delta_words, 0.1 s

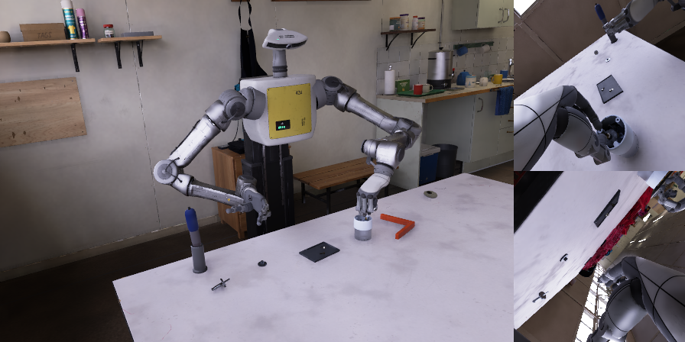R -77 539 1240, -46 1 -89, 88 10 -46, 104, tips 9 -10 133, 25 109 136, 6 112 135, -11 113 132. L 346 577 1275, 0 100 0, 77 0 63, 1, tips 18 -38 123, 19 -63 124, 7 -47 80, -11 -43 71. Base. Camera 1427, -2 29 96, 100 7 0

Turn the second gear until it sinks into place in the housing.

R tipaway 0t500500500i500503499m500500500r500500500 L down 1 ccw 14 close 1t500500500i500500500m500500500r500500500 B500500500
